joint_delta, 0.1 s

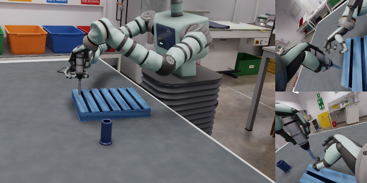R joints 75 18 -58 68 36 -28 117, 650 159 150, 8 91 -41, 100 -9 0, 28, tips 13 11 91, 13 68 92, 6 36 63. L joints 70 40 -16 71 101 -103 9, 656 201 208, 1 -4 -100, -64 76 -4, 26, tips 13 -17 104, 20 -55 106, 5 -56 105. Torso joints 185. Base. Camera 1024 1359 567, -46 -82 -35, -88 46 9

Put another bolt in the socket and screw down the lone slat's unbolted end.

R497505501506500501500501t500500499i500500500m500500500 L503498497502498499506485t502474492i498515495m499512495 B500541501
